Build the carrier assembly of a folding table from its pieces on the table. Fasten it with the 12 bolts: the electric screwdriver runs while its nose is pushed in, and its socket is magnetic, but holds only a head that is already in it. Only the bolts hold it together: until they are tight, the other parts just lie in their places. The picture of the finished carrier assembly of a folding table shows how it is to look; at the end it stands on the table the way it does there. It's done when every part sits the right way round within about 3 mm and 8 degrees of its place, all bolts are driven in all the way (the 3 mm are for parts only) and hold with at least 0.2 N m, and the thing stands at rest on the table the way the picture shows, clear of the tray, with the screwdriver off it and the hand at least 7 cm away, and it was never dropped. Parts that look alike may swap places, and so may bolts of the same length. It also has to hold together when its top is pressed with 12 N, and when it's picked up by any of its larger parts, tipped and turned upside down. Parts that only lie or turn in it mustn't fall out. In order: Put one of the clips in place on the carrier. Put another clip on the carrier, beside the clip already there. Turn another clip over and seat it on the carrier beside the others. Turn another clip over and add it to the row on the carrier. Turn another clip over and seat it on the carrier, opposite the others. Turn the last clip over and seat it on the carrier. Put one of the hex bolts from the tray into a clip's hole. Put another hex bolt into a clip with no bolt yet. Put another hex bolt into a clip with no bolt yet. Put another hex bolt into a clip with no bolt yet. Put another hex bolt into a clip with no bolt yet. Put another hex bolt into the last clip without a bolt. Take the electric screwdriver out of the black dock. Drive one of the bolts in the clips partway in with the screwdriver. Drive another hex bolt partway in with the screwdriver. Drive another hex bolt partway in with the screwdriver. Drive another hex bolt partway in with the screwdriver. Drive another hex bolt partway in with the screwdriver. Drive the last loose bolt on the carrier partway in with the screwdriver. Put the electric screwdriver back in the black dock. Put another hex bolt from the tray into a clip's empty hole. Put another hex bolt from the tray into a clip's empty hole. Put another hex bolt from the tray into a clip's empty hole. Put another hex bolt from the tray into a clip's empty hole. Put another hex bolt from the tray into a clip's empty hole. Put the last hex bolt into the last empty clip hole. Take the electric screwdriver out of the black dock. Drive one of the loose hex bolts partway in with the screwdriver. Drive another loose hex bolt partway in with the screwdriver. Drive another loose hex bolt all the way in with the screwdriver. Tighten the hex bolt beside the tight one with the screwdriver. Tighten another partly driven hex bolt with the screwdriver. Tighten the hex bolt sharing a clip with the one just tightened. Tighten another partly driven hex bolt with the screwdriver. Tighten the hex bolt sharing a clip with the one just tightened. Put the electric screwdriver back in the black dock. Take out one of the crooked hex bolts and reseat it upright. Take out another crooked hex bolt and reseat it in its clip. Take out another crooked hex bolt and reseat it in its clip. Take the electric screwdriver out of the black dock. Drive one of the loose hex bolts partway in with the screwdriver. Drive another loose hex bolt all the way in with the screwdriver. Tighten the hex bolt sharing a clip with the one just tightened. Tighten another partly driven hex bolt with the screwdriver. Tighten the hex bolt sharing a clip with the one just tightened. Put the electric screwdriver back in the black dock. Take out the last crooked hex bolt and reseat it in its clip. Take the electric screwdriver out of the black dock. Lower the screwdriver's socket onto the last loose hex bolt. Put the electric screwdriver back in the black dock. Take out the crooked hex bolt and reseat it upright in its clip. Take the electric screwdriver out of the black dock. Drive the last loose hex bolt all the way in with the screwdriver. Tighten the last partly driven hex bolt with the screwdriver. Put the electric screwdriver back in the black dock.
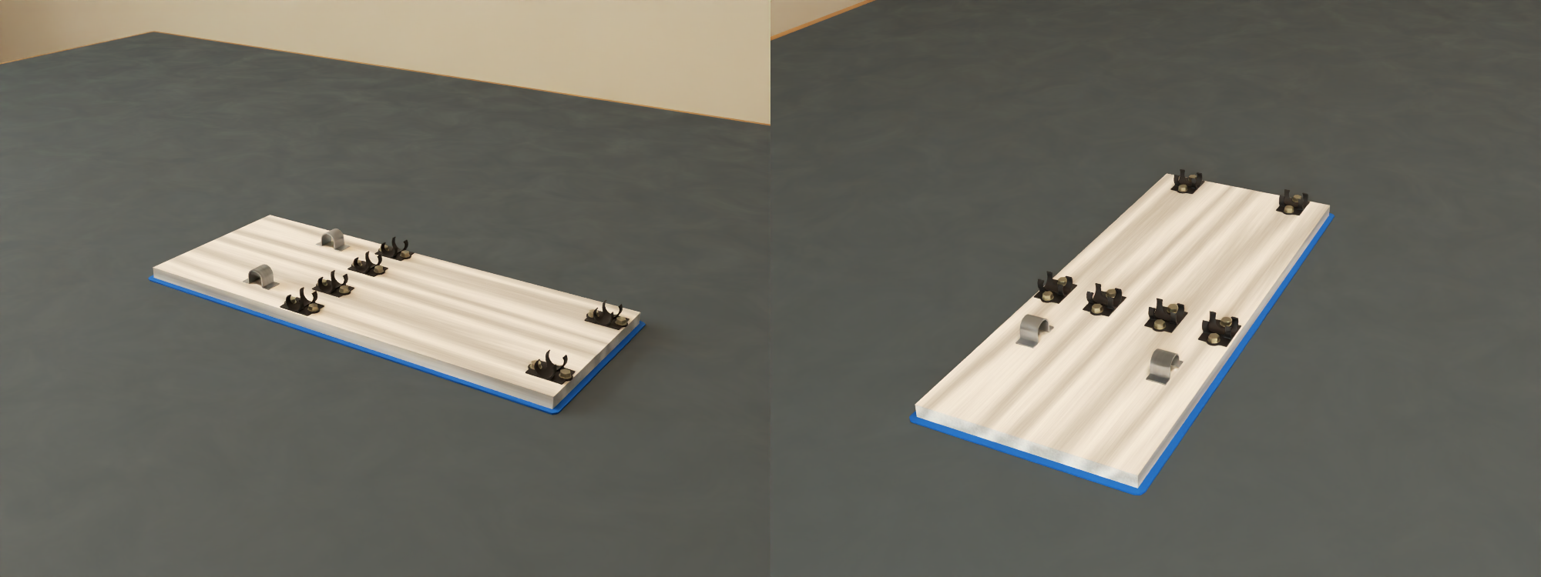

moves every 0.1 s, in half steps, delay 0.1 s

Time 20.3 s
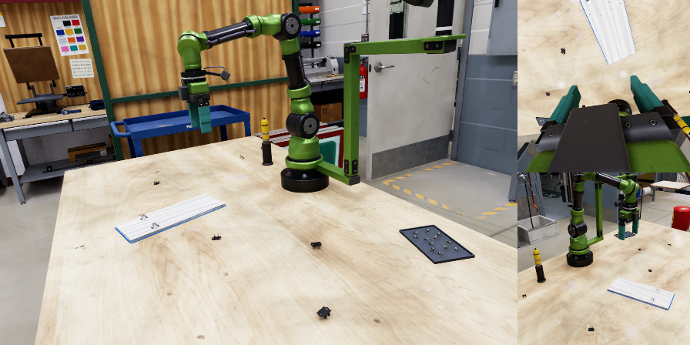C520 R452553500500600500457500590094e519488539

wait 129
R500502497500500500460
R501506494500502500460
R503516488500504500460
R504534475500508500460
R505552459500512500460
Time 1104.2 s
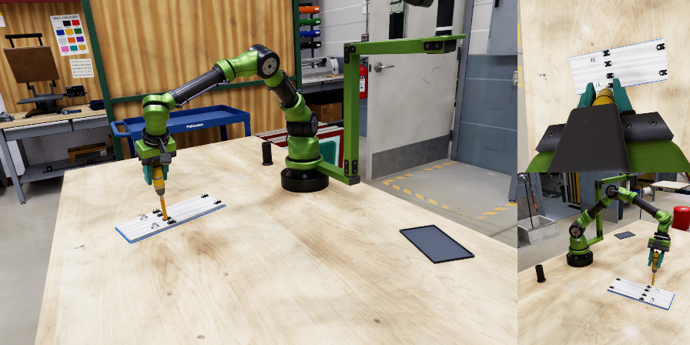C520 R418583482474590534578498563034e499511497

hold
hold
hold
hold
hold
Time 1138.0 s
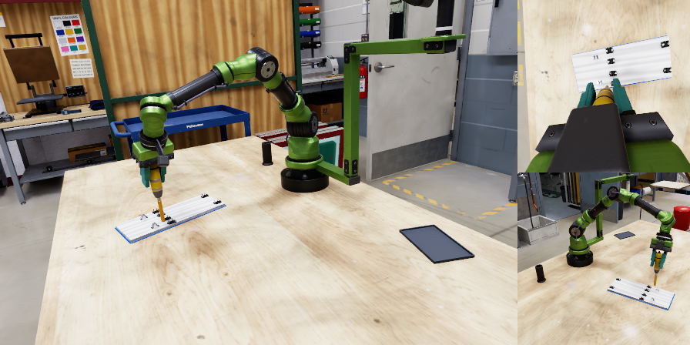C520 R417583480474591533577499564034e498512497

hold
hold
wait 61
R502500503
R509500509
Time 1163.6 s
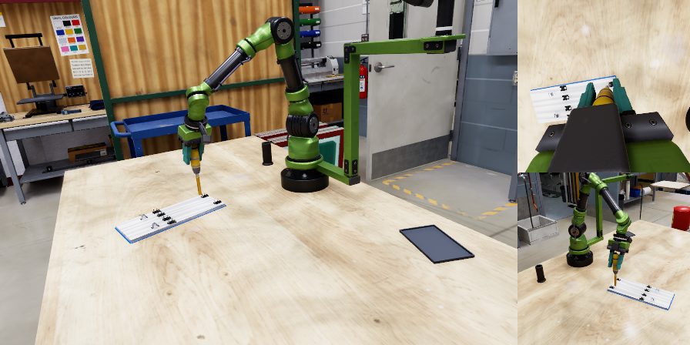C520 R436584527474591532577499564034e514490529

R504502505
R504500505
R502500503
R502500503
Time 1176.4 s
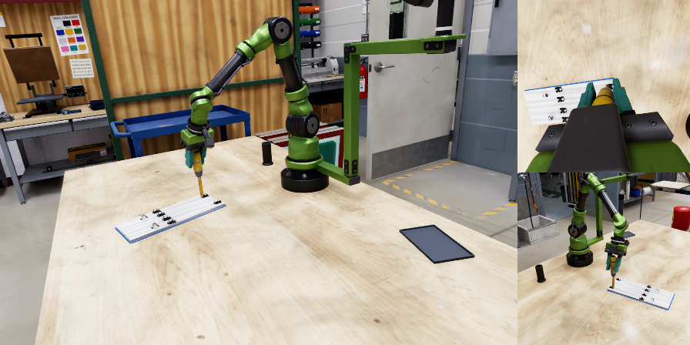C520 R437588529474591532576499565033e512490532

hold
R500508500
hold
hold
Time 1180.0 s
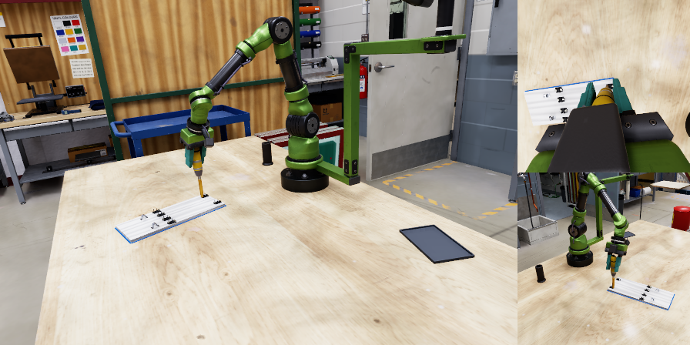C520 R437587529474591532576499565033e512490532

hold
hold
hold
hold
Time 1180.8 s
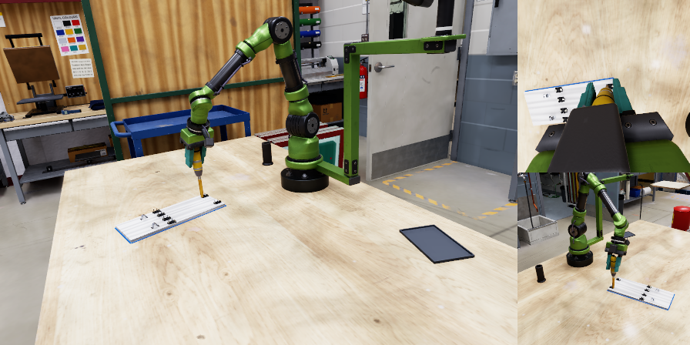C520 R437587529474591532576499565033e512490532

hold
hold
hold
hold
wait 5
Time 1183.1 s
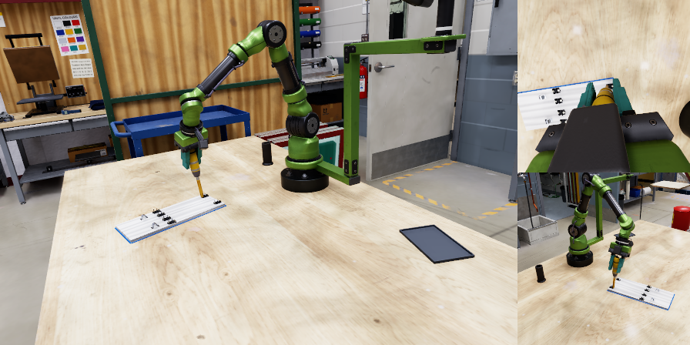C520 R434587526484590540575485564033e504494524

R482508486514500482500
R484510485515500484500
R485510486515498484500
R485510486513498483500
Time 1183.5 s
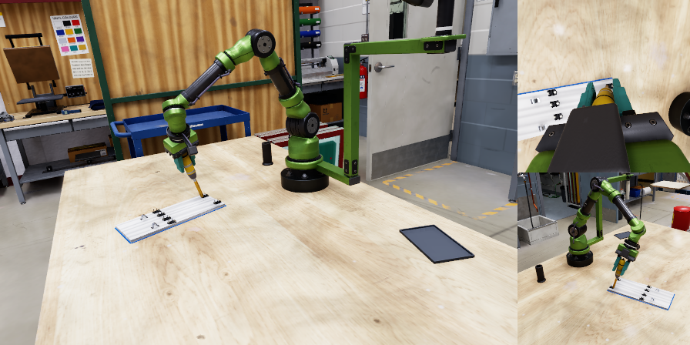C520 R430589523496587550572468561033e496501516

R487510489509500486500
R491510494507500490500
R495508496505500494500
R499504498
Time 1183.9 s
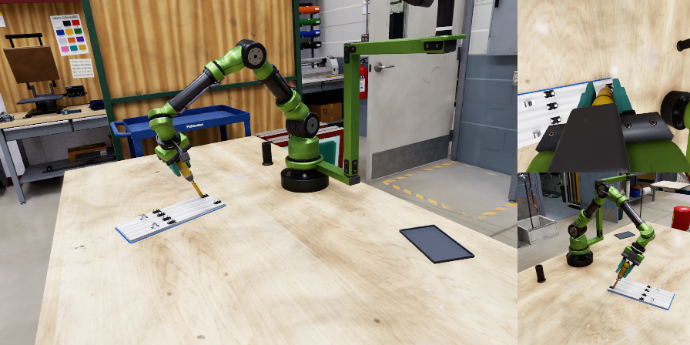C520 R428590521504583556569457559033e490506512

R500496500
R501486502
R501480502
R500478500500500500500
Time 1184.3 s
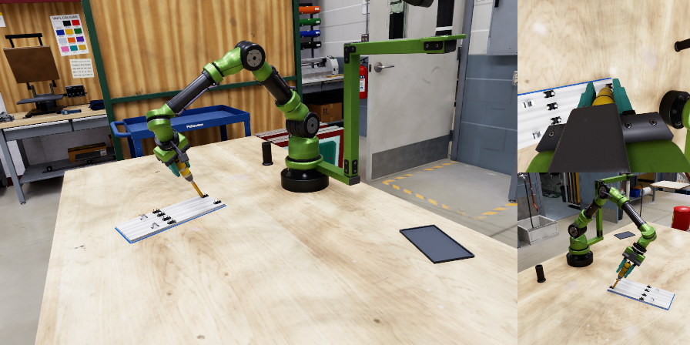C520 R428588521504582556569457559033e491505513

R501482502496500505500
R505486504493500510500
R512488506487500517500
R517490507482500523500
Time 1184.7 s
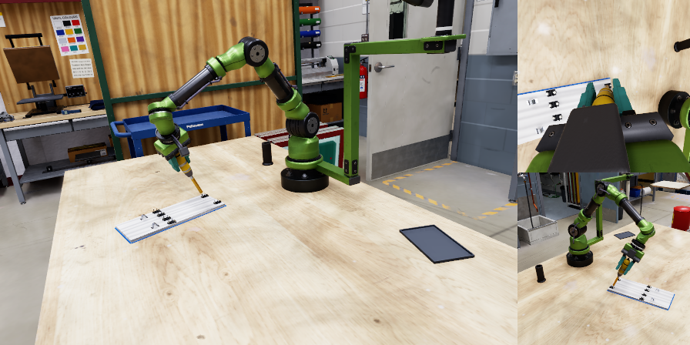C520 R429585522499585553571463560033e496501516

R520492508477502526500
R520492510478502528500
R519494509479502525500
R517496507482502520500
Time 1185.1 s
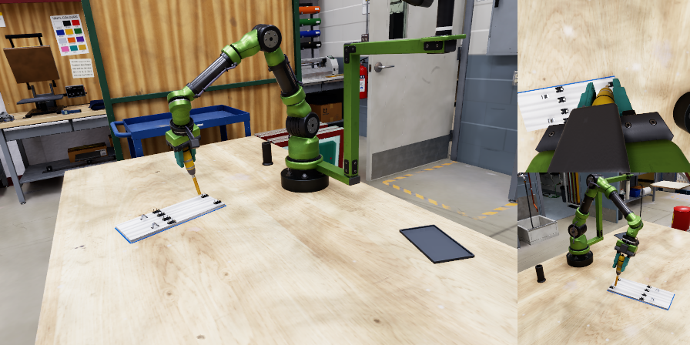C520 R433584524482590540576487563033e508492526

R512498506488500514500
R507498503493500507500
hold
R500500500498500501500
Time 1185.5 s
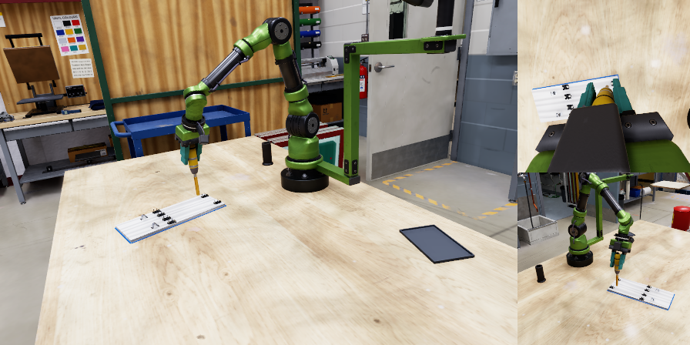C520 R435583525474591532577499564033e512490530

R500500500
hold
hold
hold
hold
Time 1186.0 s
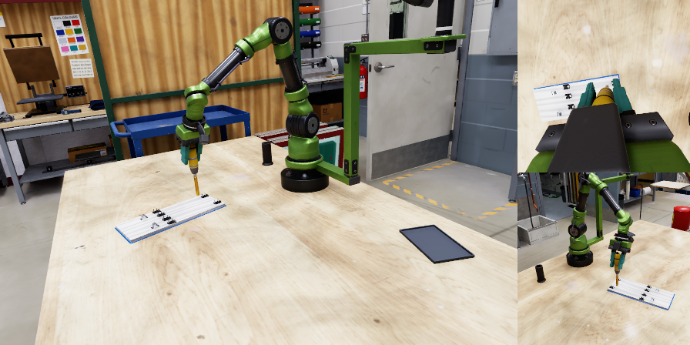C520 R435583525474591532577500564033e512490531

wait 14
R502498503
R505500506
R512500513
R518500522
R520500525
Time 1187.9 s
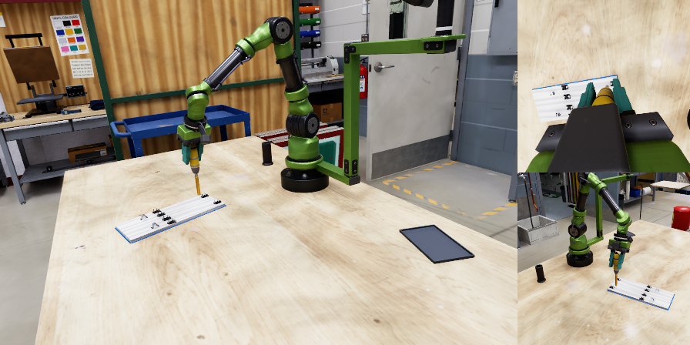C520 R437584527474591532577500564033e514489533

R519500523
R513500515
R507500510
hold
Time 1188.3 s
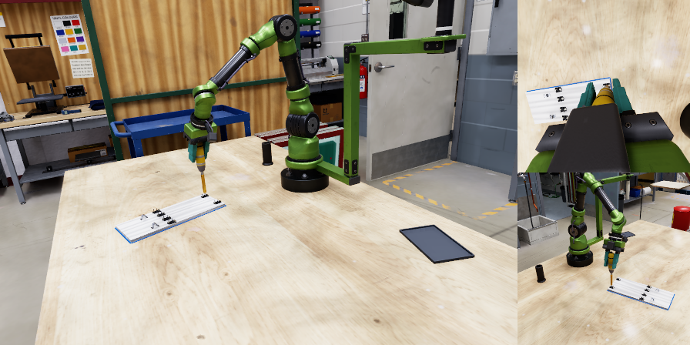C520 R440584531474591532577500564033e517489535

hold
hold
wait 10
R503502500500498500500
R504504502500496500500
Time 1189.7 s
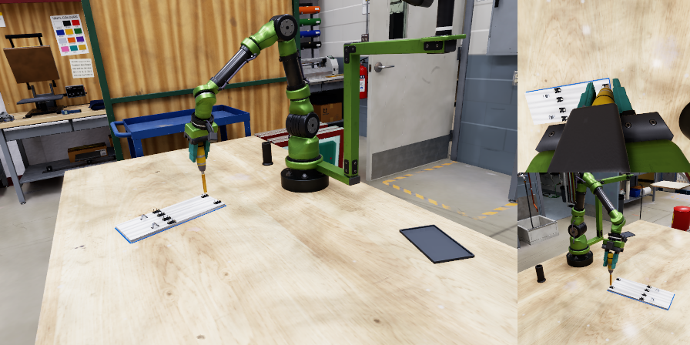C520 R440584531474591532577500564033e517489535

R502504503500494500500
R502504503
R501504502500498500500
R500504500
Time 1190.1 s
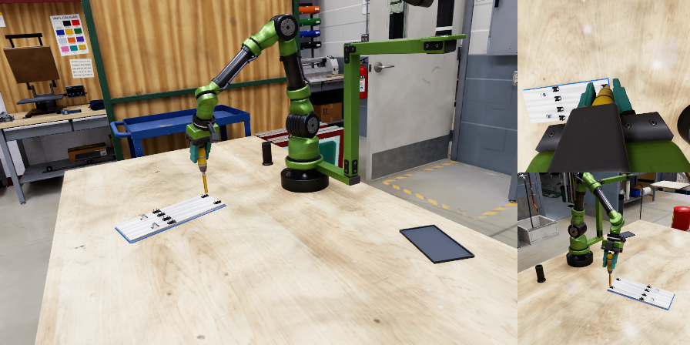C520 R441585532473591531575500566033e517489536

R500504500
R502504499
R502506499
R500506500
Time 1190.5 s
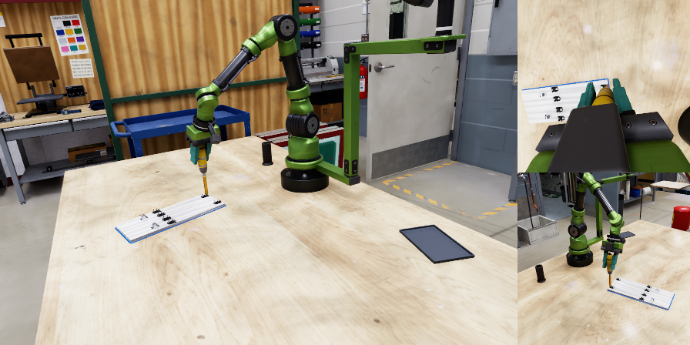C520 R441586532473591531575500566033e516489535

R500504500
R500506500
R500508500
R500510500
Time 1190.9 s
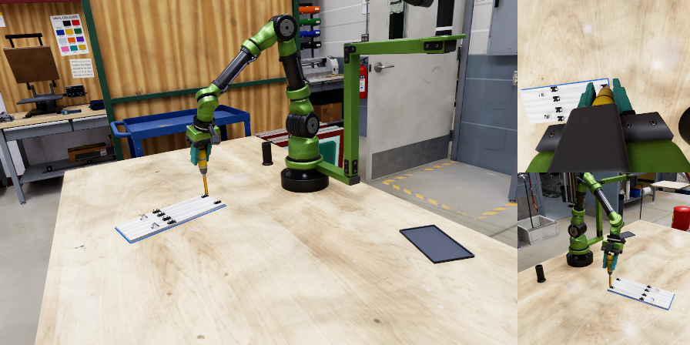C520 R441587532473591531575500566033e516489535

hold
R501504502
R501500502
hold
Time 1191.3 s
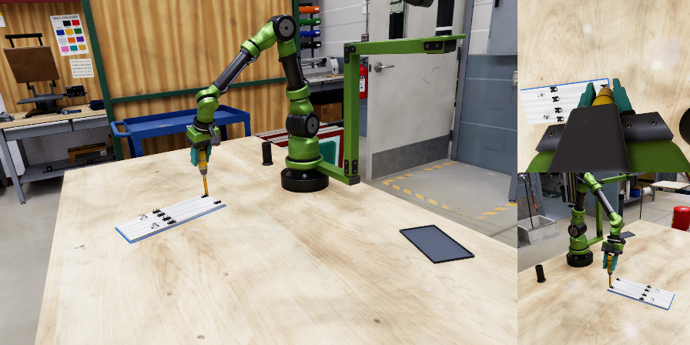C520 R441587532473591531575500566033e516489535

R500502500
hold
hold
hold
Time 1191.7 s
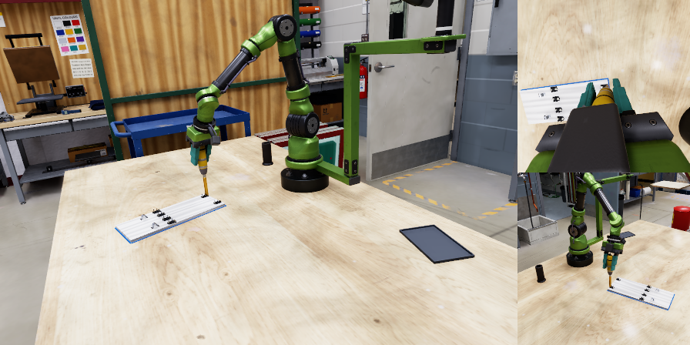C520 R441587532473591531575500566033e516489535

hold
hold
hold
hold
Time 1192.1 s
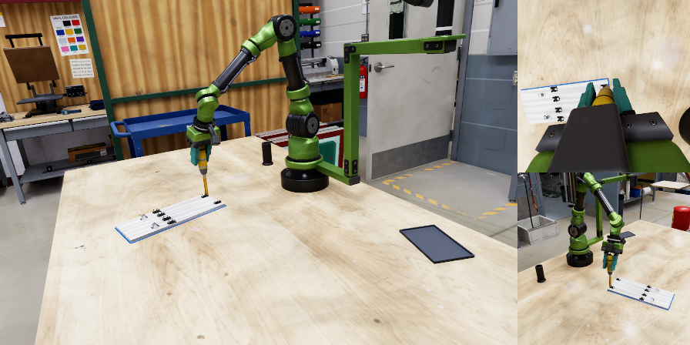C520 R441587532473591531575500566033e516489535

hold
hold
hold
hold
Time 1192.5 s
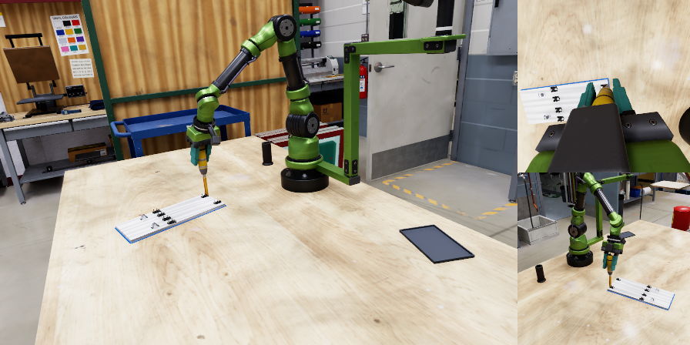C520 R441587532473591531575500566033e516489535

hold
R500504500
R500506500
R500508500
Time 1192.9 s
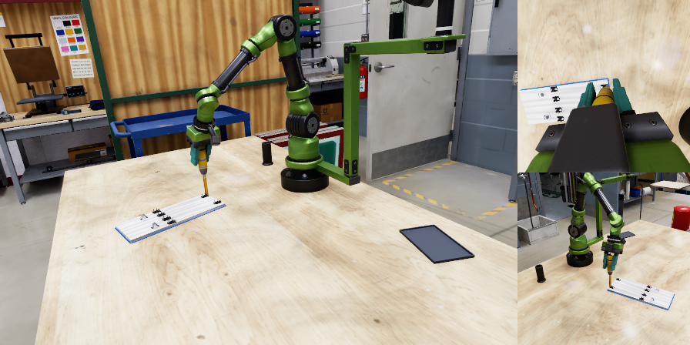C520 R441587532473591531575500566033e516489535

R501510502
hold
hold
R500506500
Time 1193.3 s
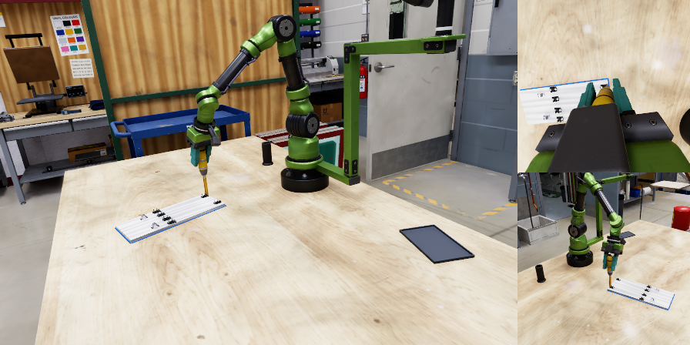C520 R441588532473591531575500566033e516489535

hold
hold
R501508502
hold
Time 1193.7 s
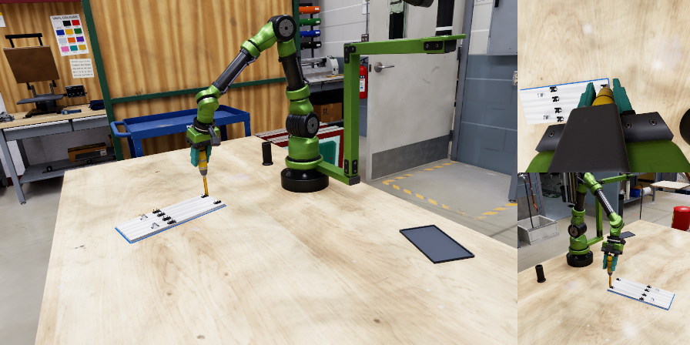C520 R441588532473591531575500566033e516489535

hold
hold
hold
hold
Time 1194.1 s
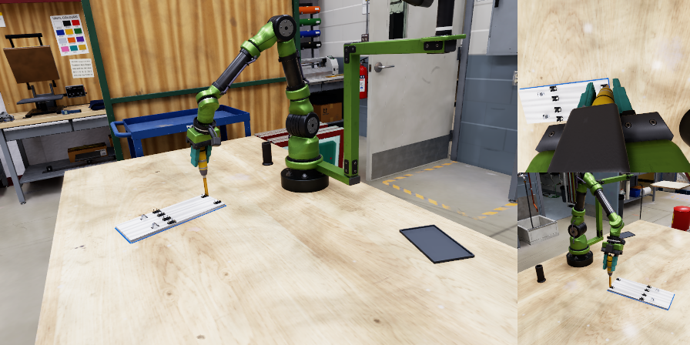C520 R441588532472591530574500567033e516489535

hold
hold
hold
hold
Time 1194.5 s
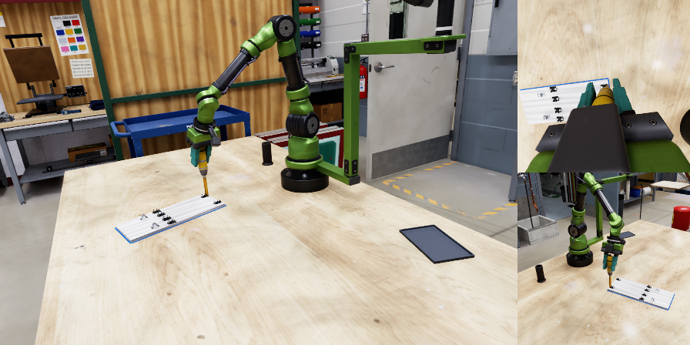C520 R441588532473591530575500566033e516489535

hold
R501504502
R501502502
R500500500
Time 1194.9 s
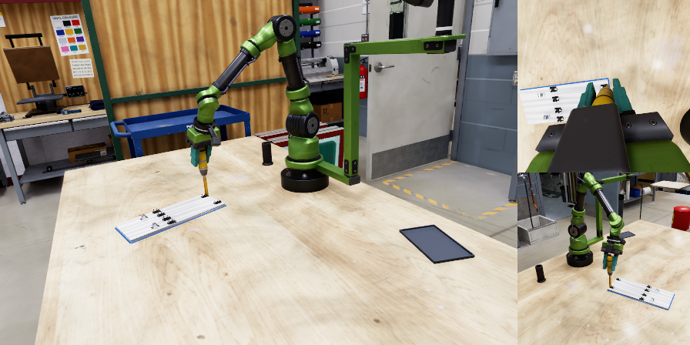C520 R441588532472591530575500566033e516489535

R500500500
R501500502
hold
hold
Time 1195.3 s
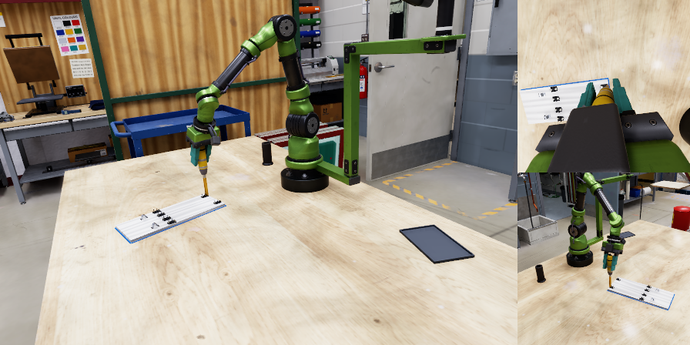C520 R441587532472591530575500566033e516489535

hold
hold
hold
hold
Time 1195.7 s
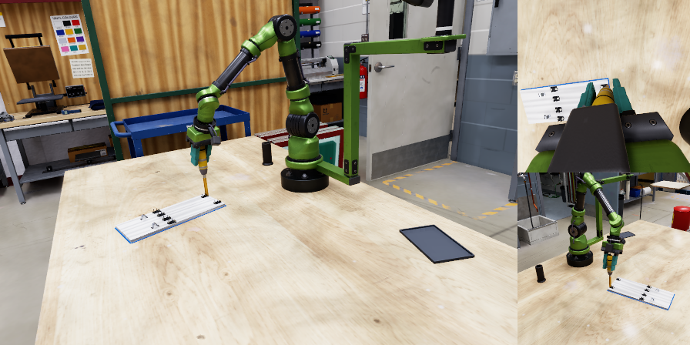C520 R441587532472591530575500566033e516489535

hold
hold
hold
hold
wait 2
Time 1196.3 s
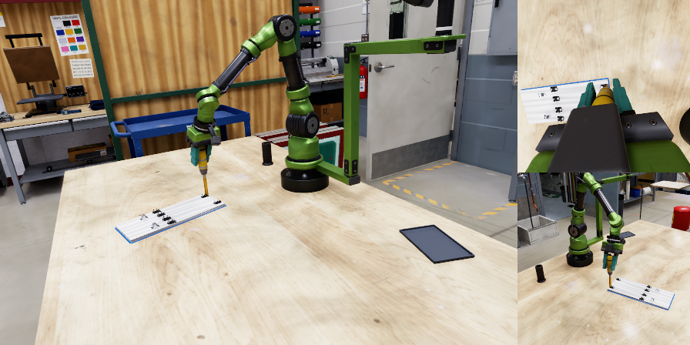C520 R441587532472591530575500566033e516489535

hold
hold
hold
hold
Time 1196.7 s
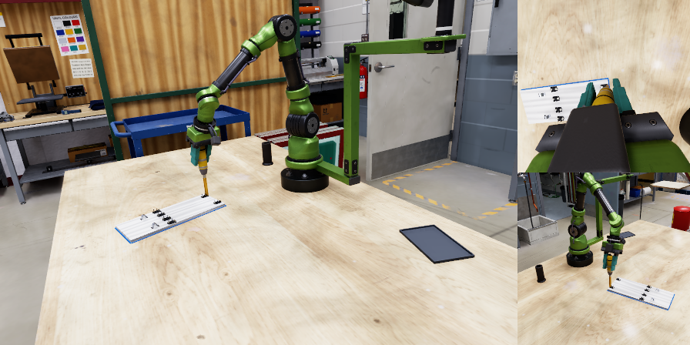C520 R441587532472591530575500566033e516489535

hold
hold
hold
hold
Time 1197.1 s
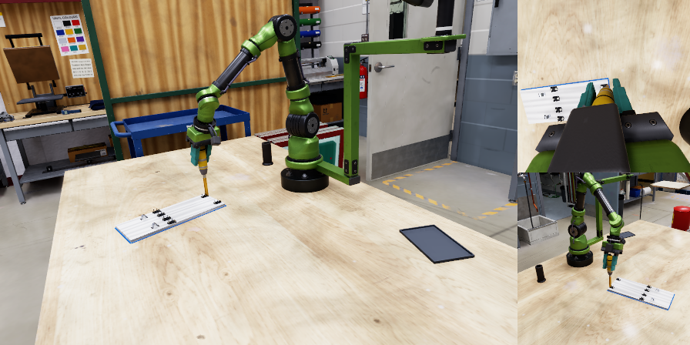C520 R441587532472591530575500566033e516489535

R500502503500500500500
R501502504497500500500
R501504509493500500500
R502504513488502501500
R503506518484502502500
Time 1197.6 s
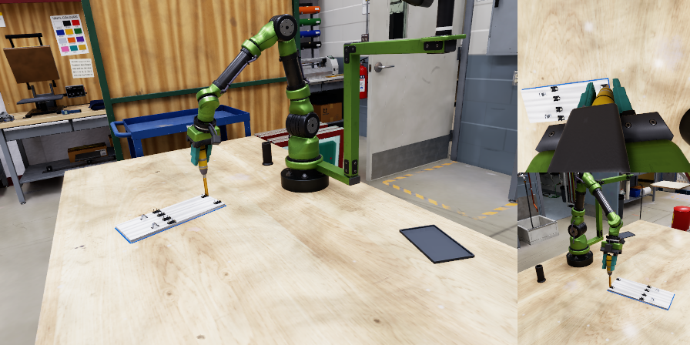C520 R441587533472592527575503566033e517488537

R502506520481502501500
R502508523478502501500
R502508523478500501500
R504510522480500502500
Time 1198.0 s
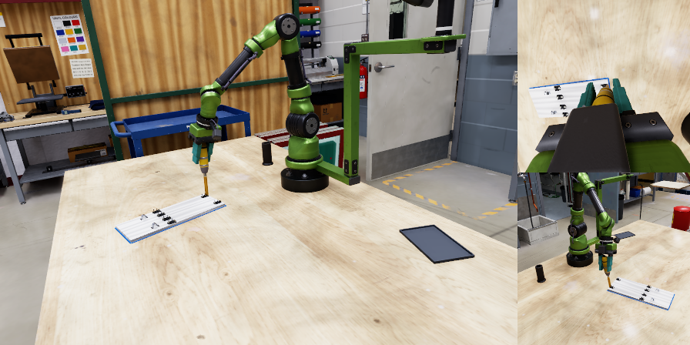C520 R441588537472595512575514564033e520488541

R504512522480500502500
R502512523480500502500
R501512522481500501500
R502510516487500502500
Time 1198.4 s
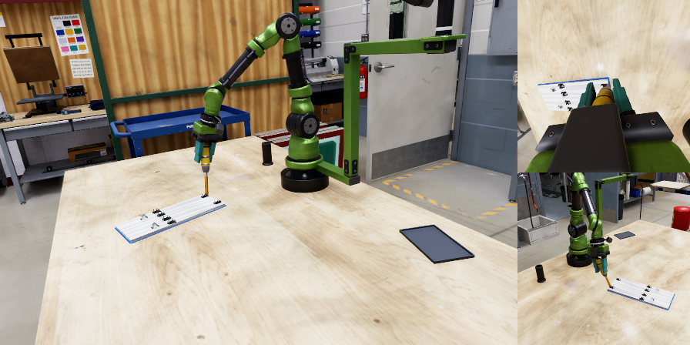C520 R442590542470595496575526561033e521488543

R501508512491500501500
hold
R500502503500500500500
R500492503
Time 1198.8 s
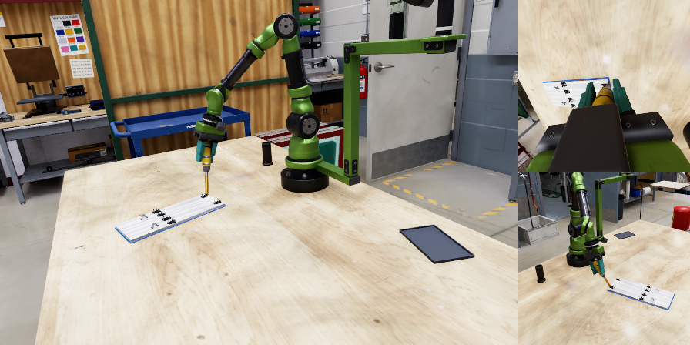C520 R442591544469594489574531559033e520488544

R498484501
R496478498
R496480495
R488484484504500499500
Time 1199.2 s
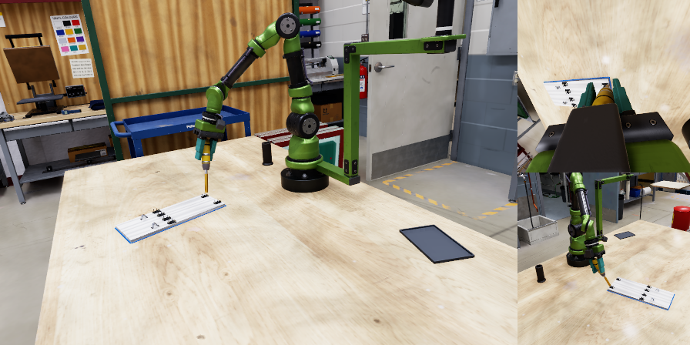C520 R442588544469595490574531559033e523487545

R477490468509500499500
R464492450512502499500
R454492437514502499500
R448492429518502497500
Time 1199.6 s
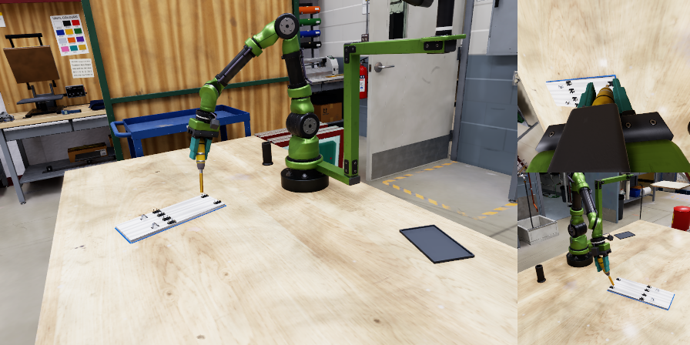C520 R436586536470595497575526561033e517488540

R446492425518502497500
R444492427519502499500
R445492424517502500500
R445494424517502500500
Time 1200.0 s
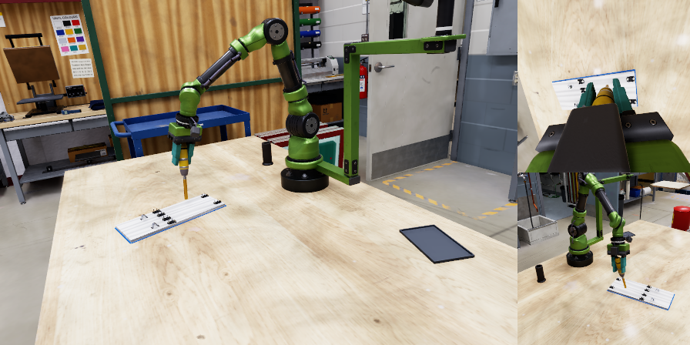C520 R424585520472595511577515563033e506493528

R445494424518500497500
R444496427518500497500
R446496428517500500500
R453496435516500501500
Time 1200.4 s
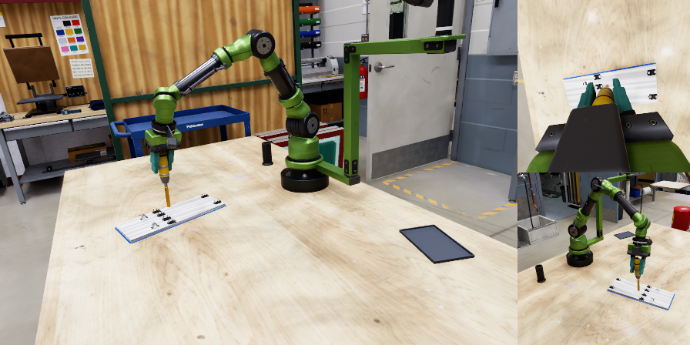C520 R413584504474593524577505563033e494503513

R462496448512500499500
R477498468507500500500
R488498484
R494498495
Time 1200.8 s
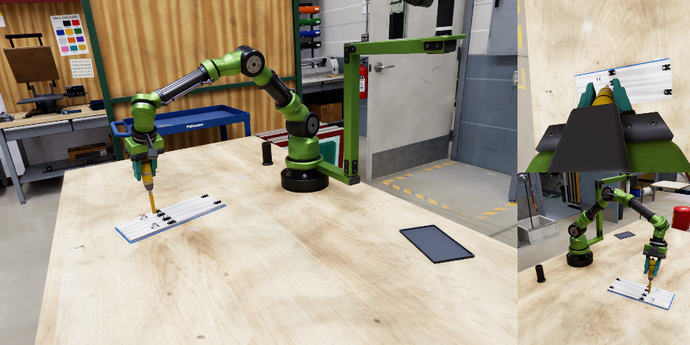C520 R406584494474591532577500563033e489510507

hold
hold
hold
Re492496513
hold
